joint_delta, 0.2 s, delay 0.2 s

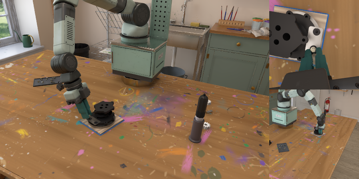R joints 25 63 27 96 -9 30 -97, 491 -5 47, -5 34 -94, 100 9 -1, 11. Camera 1057 463 545, -80 -37 -47, -43 90 3

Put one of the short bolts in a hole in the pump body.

R499499500504500497502489
